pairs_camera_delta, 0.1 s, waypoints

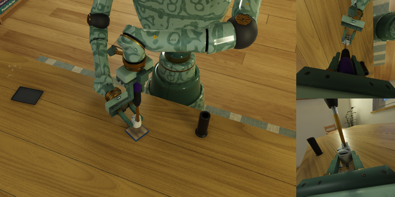R -47 84 1142, 62 67 -40, -78 49 -40, 35. L -39 -23 992, 0 65 76, 74 -52 44, 35. Base. Camera 989, -1 -65 -76

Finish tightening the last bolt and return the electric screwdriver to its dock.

R: position x=-2 y=+1 z=-1 rotation rx=+0.2 ry=+0.4 rz=+0.1 grip=-2 | L: position x=-1 y=+1 z=+3 rotation rx=+0.3 ry=+0.1 rz=+0.0 grip=-10 | base forward=+0 left=+0 turn_left=+0.0
